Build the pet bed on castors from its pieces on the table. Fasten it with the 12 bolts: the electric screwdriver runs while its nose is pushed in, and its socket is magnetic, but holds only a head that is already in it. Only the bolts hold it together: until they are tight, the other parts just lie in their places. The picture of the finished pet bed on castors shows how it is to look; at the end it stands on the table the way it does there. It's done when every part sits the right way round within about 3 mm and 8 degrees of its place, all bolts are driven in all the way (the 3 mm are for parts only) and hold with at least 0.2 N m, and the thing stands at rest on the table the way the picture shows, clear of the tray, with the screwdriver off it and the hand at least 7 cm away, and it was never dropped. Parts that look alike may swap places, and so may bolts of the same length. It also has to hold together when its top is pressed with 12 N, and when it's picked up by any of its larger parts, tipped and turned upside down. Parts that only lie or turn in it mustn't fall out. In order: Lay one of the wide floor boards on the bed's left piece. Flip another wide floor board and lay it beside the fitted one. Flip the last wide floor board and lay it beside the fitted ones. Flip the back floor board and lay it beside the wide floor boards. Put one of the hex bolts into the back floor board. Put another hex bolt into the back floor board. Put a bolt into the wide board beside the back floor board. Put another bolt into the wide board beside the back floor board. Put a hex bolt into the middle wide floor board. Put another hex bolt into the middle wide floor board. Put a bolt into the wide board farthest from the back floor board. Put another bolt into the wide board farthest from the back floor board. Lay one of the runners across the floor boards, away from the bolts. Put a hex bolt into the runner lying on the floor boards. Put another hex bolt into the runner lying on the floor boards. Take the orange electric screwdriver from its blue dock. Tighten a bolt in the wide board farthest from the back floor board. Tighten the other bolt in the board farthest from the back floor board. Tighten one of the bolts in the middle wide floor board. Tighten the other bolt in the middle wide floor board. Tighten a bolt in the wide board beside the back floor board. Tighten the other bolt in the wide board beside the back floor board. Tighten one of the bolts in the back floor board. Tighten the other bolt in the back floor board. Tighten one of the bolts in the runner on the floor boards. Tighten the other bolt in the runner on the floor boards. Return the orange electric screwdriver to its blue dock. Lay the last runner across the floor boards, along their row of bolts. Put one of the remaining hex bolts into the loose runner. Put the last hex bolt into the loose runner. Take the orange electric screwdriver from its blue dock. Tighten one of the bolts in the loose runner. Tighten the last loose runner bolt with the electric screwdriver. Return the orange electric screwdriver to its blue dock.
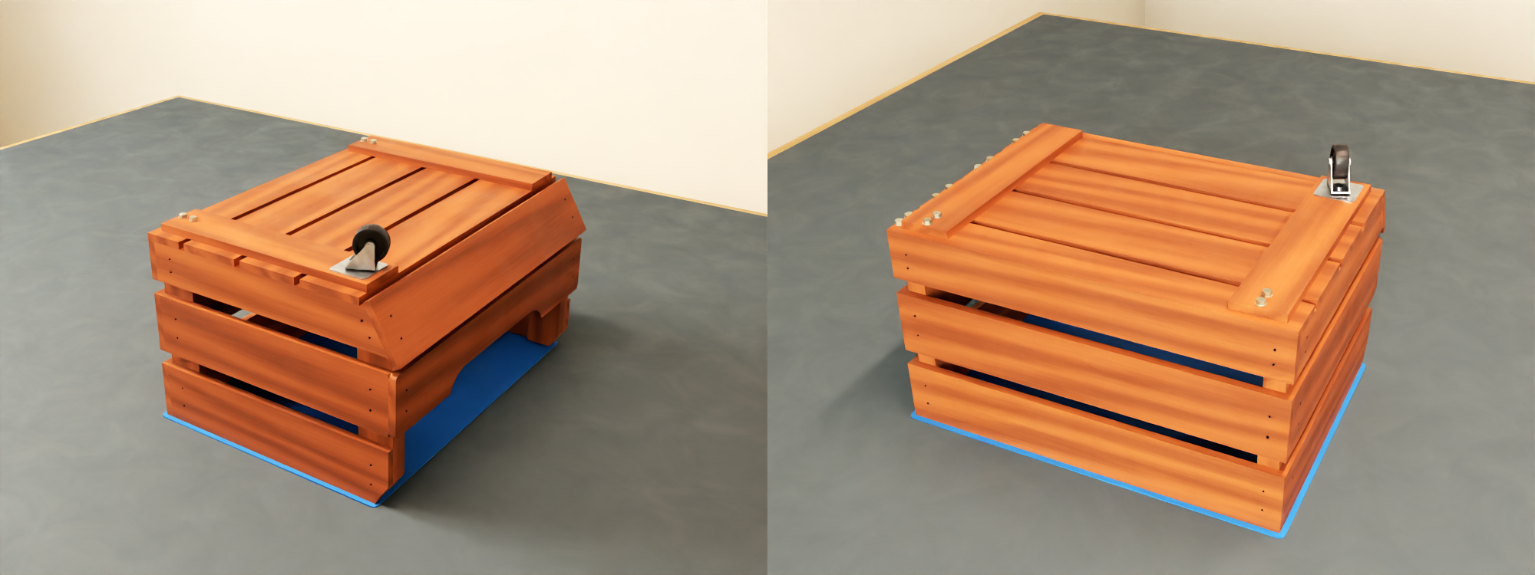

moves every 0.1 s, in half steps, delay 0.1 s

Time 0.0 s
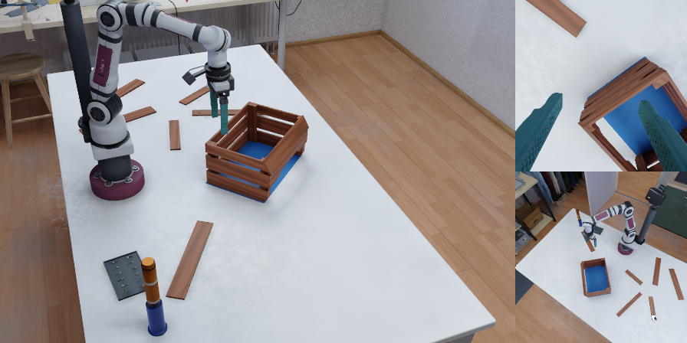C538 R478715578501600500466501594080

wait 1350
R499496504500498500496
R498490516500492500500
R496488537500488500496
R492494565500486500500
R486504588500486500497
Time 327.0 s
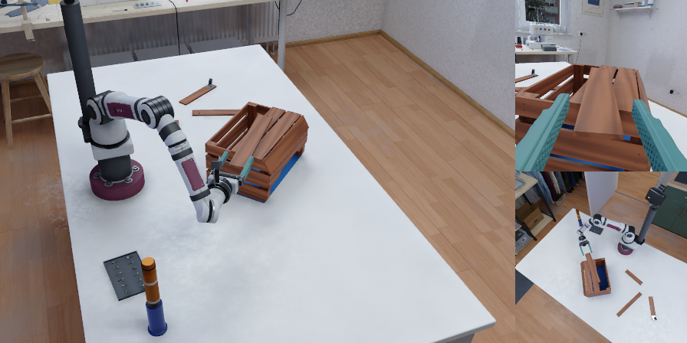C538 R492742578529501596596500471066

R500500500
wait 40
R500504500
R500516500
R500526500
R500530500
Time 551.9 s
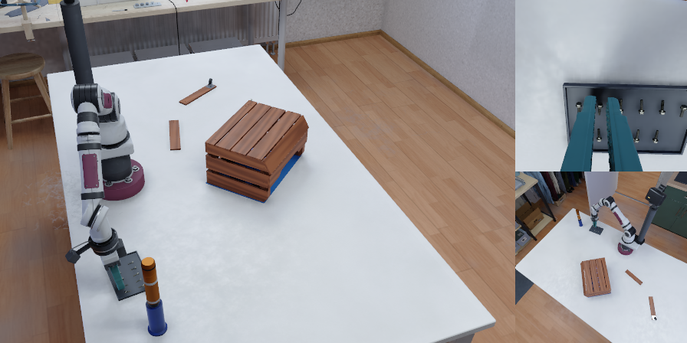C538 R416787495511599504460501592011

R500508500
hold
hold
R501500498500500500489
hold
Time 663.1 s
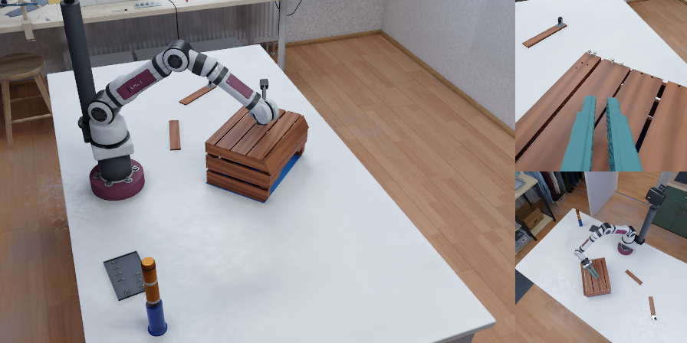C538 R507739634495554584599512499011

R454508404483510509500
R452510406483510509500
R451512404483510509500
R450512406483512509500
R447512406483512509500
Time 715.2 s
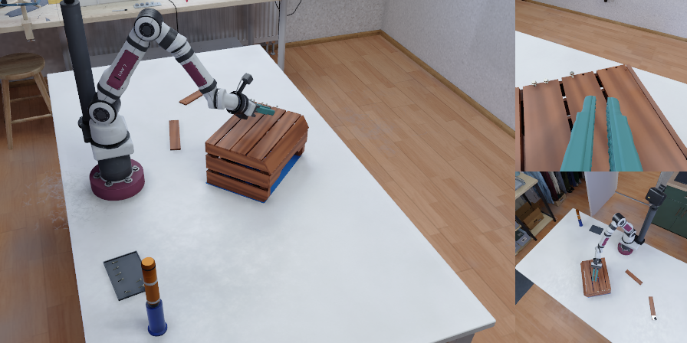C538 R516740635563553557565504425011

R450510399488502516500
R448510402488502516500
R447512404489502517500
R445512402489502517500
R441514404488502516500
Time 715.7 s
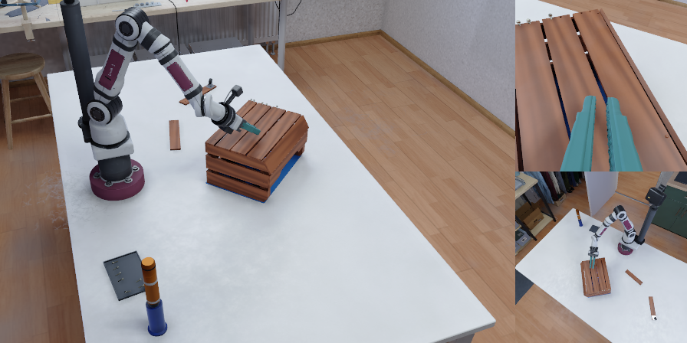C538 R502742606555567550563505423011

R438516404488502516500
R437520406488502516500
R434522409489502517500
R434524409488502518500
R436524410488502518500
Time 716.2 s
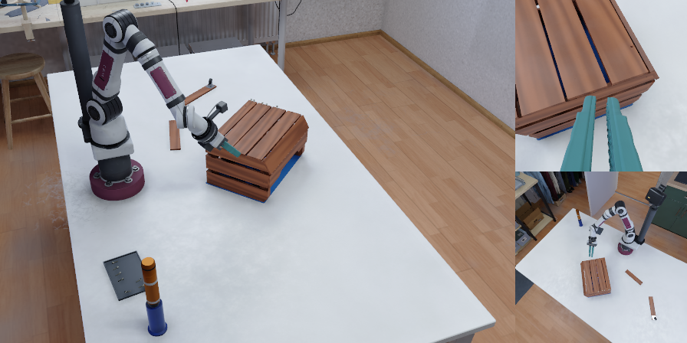C538 R488746584548577542561505421011

R436526410486500517500
R433528411486500517500
R432528409487502520500
R433530408487502520500
R434532409485502519500
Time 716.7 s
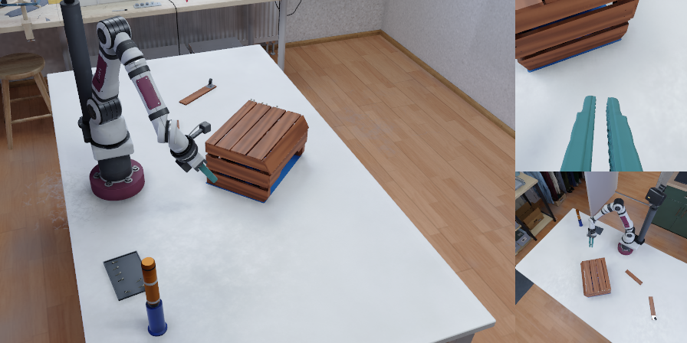C538 R470752558536587532559505420011

R436534410486502517500
R439536410485502519500
R440536409487502520500
R440538409487502520500
R436540410485502519500
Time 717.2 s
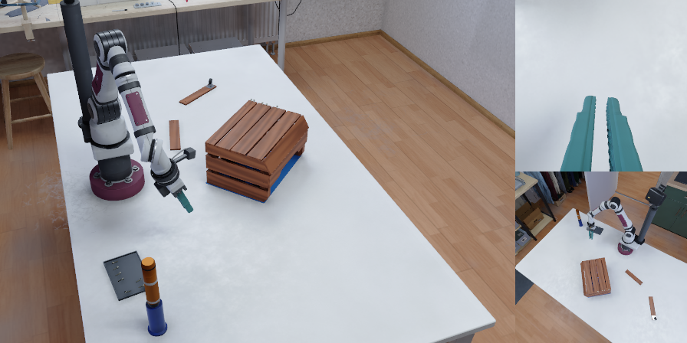C538 R456760537525594523558504418011

R435542412484502520500
R433544414484504520500
R432546415483504522500
R431548417481502523500
R436552426480502525500
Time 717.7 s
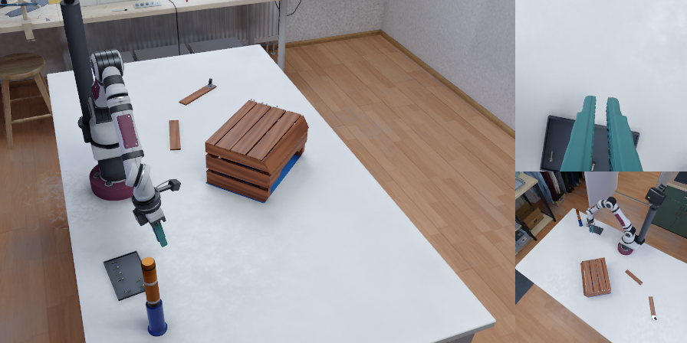C538 R438772512508599509555503416011

R448556440479504527500
R464552458481504523500
R483544479488502516500
R493534492494500508500
hold
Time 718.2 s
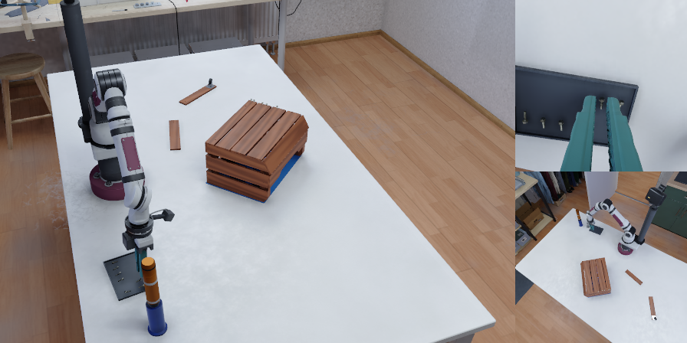C538 R429783501492600496552501415011

R499506502
hold
hold
hold
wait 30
R501504498
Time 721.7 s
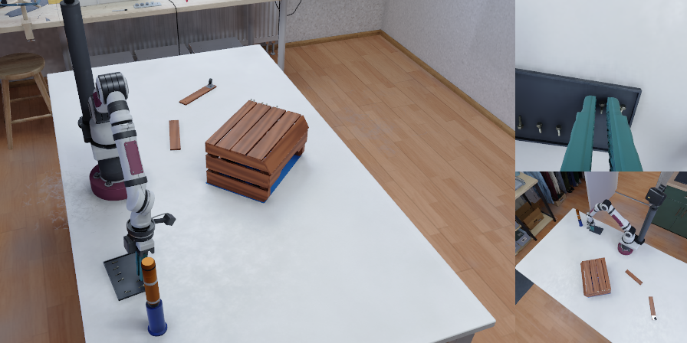C538 R429786501490599495552501415011

R502508497
R502510497
R501510498
R500508500
R500506500
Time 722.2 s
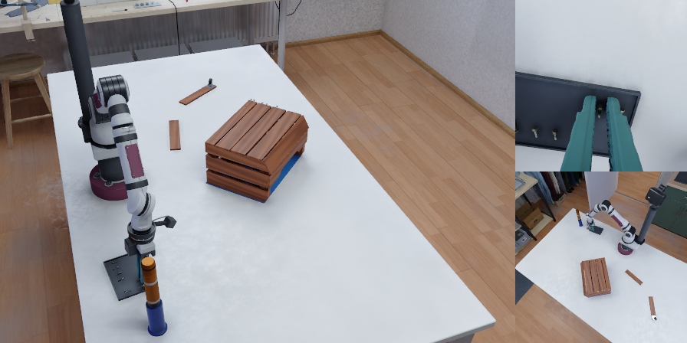C538 R429788500490599495552501415011

hold
R500502500
R500500500500500500489
hold
hold
hold
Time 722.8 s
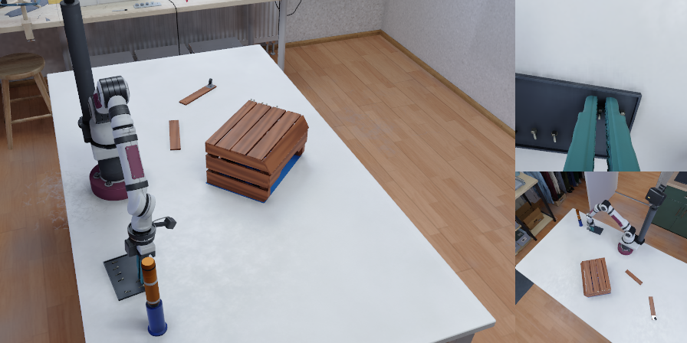C538 R429788500490599495552501415006

hold
R500494500
R500488500
R500484500
R499486502
hold
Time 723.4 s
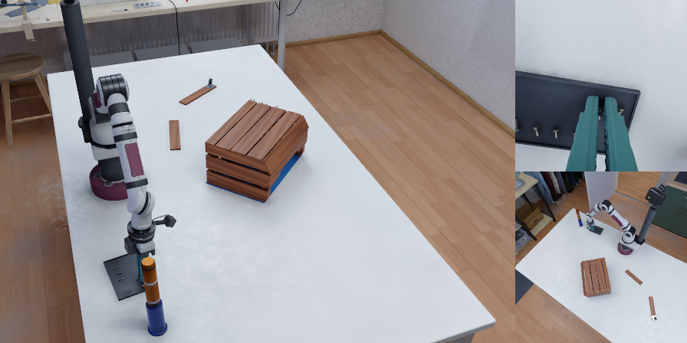C538 R429786500490599495552501415006

R500498500
hold
hold
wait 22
R500494503504498498500
R505484507508494496500
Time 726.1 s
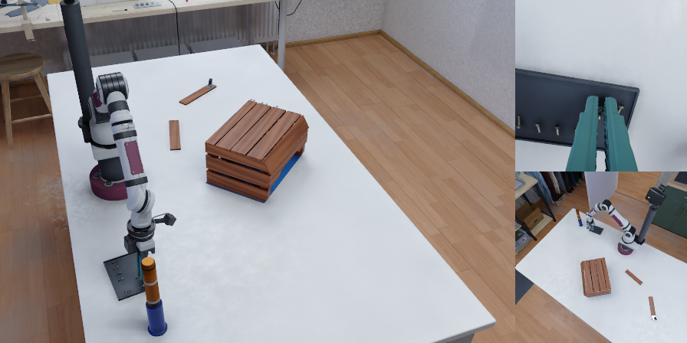C538 R429785501490599495552501415006

R518470519516488492500
R529458534522484489500
R544450553526482487500
R555448572527480486500
R562450583527482486500
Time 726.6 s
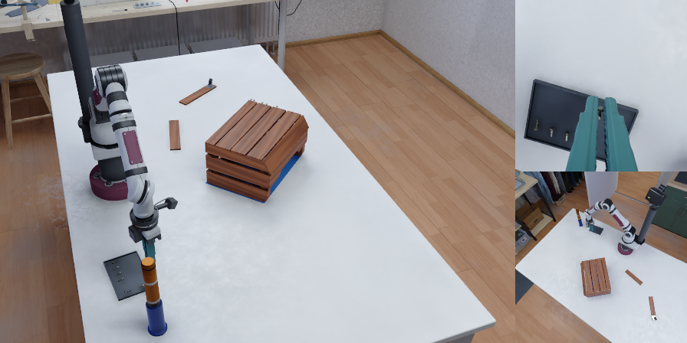C538 R436776509498599510563509423006

R564456587526484487500
R565460585527484488500
R563458584524484489500
R565458582523484487500
R563458584522486489500
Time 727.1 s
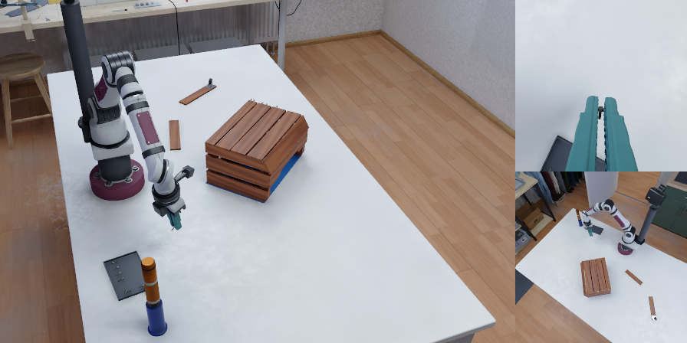C538 R452764531504595530575517436006

R562460586523486490500
R563462588522486489500
R563464588522486489500
R564464587522488489500
R567466586522488489500
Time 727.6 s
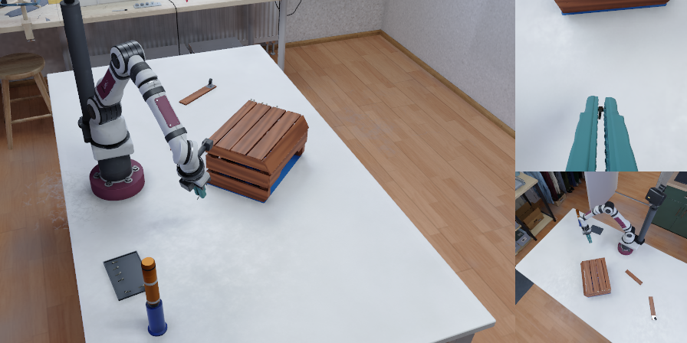C538 R467755553507588547584520449006

R568468588520486491500
R571472587520486491500
R573474589520488491500
R568474588519490489500
R565476588519490489500
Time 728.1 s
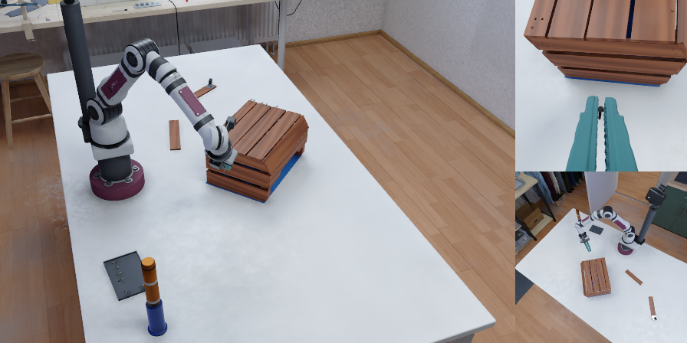C538 R485747575506579561591521463006

R564478590517490491500
R564480592517488491500
R563482591517490491500
R558484590517490491500
R557486592517490491500
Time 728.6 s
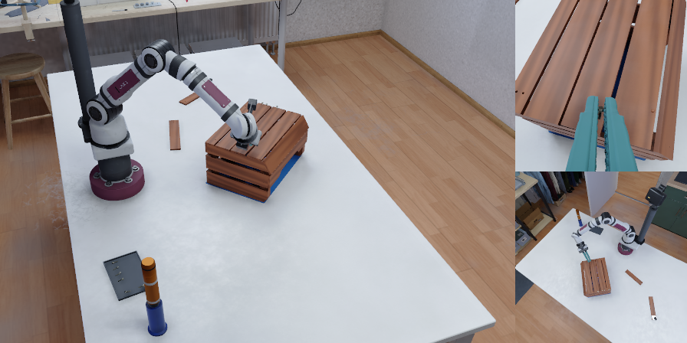C538 R500742599504569572595519476006

R557486592517490491500
R556484593517490491500
R552486595516490490500
R549490598517490491500
R548492603519490489500
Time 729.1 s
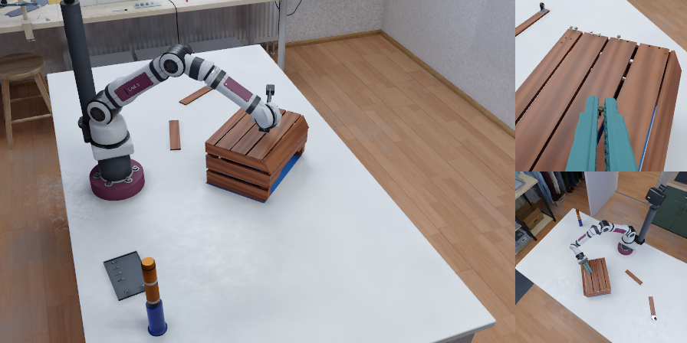C538 R515738625500557582598515490006

R546494603519490489500
R541498602522488489500
R538502600524486489500
R536506596526484487500
R527512572526486487500
